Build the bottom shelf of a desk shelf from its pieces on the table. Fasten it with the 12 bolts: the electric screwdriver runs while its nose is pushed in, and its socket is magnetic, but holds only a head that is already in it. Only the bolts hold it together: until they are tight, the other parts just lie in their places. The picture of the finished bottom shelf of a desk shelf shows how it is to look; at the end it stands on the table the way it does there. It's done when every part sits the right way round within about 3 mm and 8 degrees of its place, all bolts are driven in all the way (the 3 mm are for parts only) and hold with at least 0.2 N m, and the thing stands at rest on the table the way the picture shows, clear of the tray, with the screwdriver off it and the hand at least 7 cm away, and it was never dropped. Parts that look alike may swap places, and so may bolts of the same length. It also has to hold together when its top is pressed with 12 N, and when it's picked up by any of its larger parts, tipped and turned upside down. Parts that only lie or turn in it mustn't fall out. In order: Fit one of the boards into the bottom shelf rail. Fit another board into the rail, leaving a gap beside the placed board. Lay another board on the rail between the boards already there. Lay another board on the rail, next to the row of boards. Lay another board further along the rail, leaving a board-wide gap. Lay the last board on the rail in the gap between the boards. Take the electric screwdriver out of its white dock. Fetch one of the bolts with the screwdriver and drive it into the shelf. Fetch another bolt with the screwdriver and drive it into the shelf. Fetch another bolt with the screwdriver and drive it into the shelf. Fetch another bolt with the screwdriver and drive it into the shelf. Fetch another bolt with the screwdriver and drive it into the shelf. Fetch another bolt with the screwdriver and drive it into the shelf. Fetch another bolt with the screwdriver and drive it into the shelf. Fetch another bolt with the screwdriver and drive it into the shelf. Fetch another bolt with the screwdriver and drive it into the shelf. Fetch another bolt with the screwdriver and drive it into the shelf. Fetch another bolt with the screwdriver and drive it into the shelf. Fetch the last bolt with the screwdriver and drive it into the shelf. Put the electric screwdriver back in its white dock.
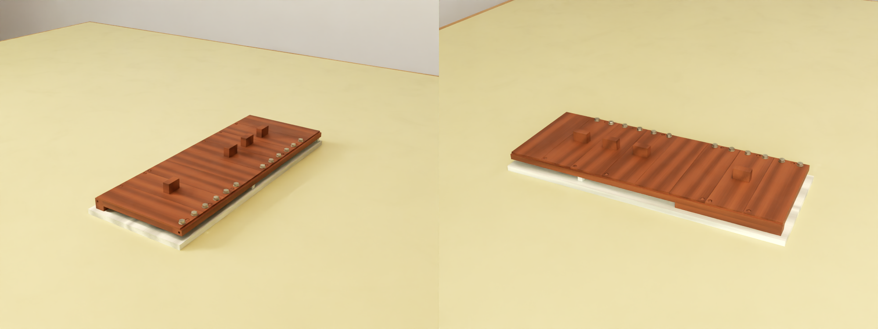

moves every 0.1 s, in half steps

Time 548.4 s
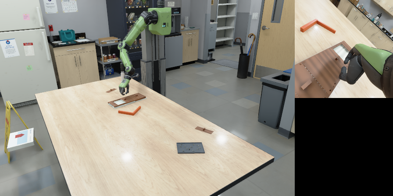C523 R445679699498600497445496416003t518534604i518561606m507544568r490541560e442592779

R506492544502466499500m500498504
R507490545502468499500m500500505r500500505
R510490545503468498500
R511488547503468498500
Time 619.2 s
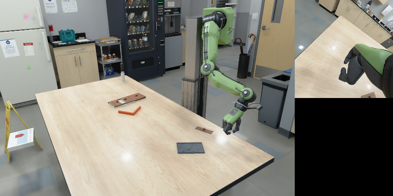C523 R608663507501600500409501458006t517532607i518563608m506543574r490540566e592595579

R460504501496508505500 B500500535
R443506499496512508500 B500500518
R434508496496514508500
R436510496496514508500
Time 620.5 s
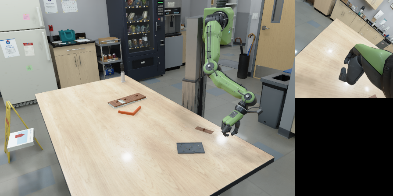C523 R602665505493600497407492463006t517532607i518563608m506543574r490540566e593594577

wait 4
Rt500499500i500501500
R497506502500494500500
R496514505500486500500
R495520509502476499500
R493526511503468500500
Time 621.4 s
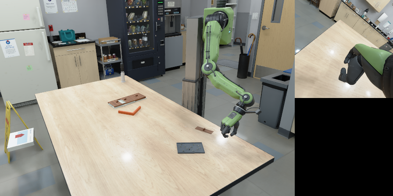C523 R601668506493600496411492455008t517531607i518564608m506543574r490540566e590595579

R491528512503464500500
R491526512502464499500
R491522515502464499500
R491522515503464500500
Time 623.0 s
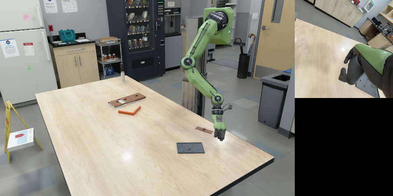C523 R594680522494600496496496400008t517531607i518564608m506543574r490540566e559589594

R493506536503464500500
R494504538503466500500
R494504541503464500500
R490504543503464500500
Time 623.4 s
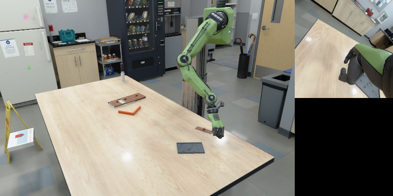C523 R593681530494600497522498402008t517531607i518564608m506543574r490540566e553584596

R490504546504464499500
R491502547503464498500
R489500551503464498500
R489500554503466498500
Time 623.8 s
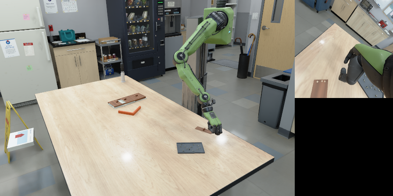C523 R591682539495600498547500412008t517531607i518564608m506543574r490540566e547580598

R487500558505466496500
R484498561505464496500
R481496563505464496500
R478496566504466495500
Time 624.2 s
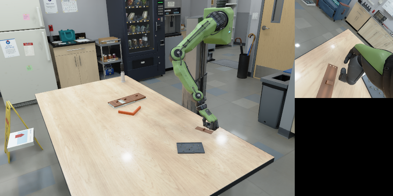C523 R588682552498600500568501426008t517531607i518564608m506543574r490540566e542575600

R480496559504470495500
R482496549504478495500
R489496529502486496500
R494498512
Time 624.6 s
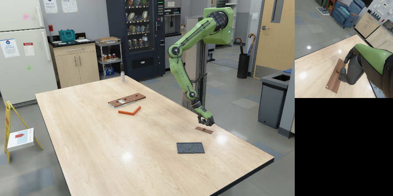C523 R584682562502600501579499439008t517531607i518564608m506543574r490540566e539571603

hold
hold
hold
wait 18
R497510500498502501500
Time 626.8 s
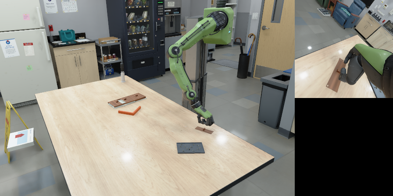C523 R584681562502600501580500439008t517531607i518564608m506543574r490540566e539571603

R492530499494506505500
R492540499492506506500
R497534500492504506500
R500524500
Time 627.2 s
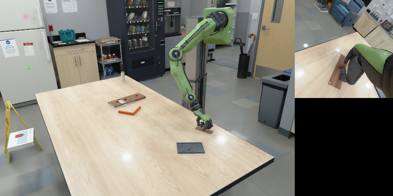C523 R582688562498600497577499437008t517531607i518564608m506543574r490540566e541578608

R500516500497500502500
R500512500
R500508500498500501500
hold
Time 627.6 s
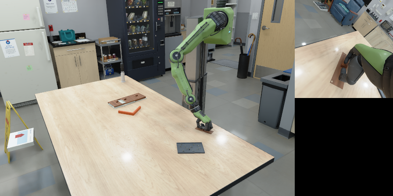C523 R582691561497600495577499437008t517531607i518564608m506543574r490540566e543581610

hold
Rt500504500i500496500
R500502500t500503499i500498499
Rt501505498i501495498m500500498r500500498
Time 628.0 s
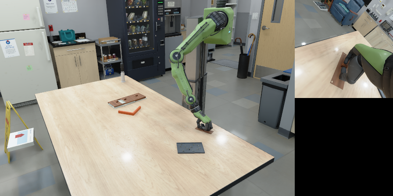C523 R582691561497600494577499436004t517534606i518562608m506543574r490540566e543581610

Rt501507497i501493497m501500497r500500497
Rt501506497i501494497m501500497r500500497
Rt501505498i501496498m500500497r500500497
Ri501496498m500500497r500500497
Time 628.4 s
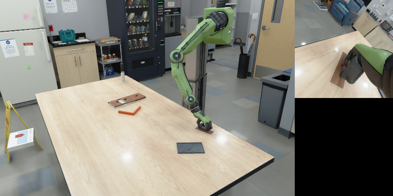C523 R582691561497600494577499436000t518538604i519558606m506543570r490540562e543581610

Rm500500497r500500497
Rt500505498i501495498m500500497r500500497
Rm500500497r500501497
Ri501494498m500500497
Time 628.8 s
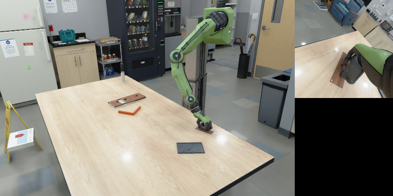C523 R582691561497600494577499436000t518538605i519557606m507543566r490541558e543581610

Rr500501498
R500498500m500501498r500501498
R500496500t500506497
R500494500i500494497m500501499r500501499
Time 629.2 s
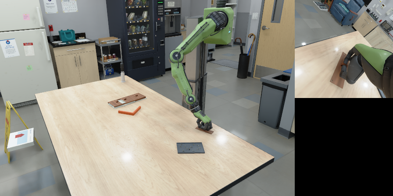C523 R582691561497600495577499437000t518538605i519557607m507544564r490542556e543581610

R500492500502500499500m500501499
R500488500r500501500
R500482500503498498500
R500478500505498496500
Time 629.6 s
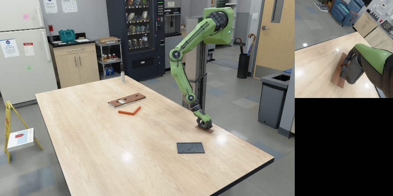C523 R582688561498600496578499437000t518538605i519557607m507545563r490543556e541578608

R501472502506498495500i501493497
R500470500509498495500
R500480500
hold
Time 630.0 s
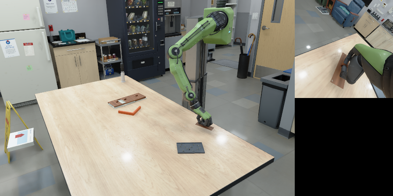C523 R582683562501600501578500438000t518538605i519557607m507545563r490543556e539573604

R501498502
hold
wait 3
Rt500506497
hold
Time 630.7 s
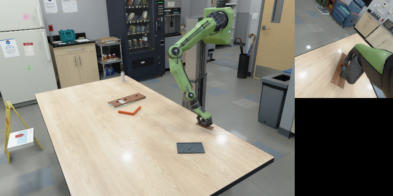C523 R583683562501600501578500438000t518538605i519557607m507545563r490543556e539572604

hold
Ri501493496
hold
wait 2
Rt501506498
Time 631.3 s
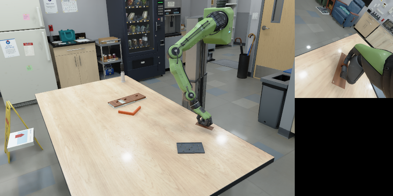C523 R583683562501600501578500438000t517538605i518557607m507545563r490543556e539572604

hold
hold
Rt501506497
hold
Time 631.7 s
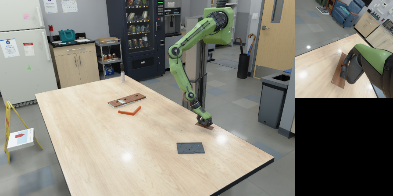C523 R583683562501600501578500438000t518538606i518557608m507545563r490543556e539572604

hold
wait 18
Ri502493495
hold
hold
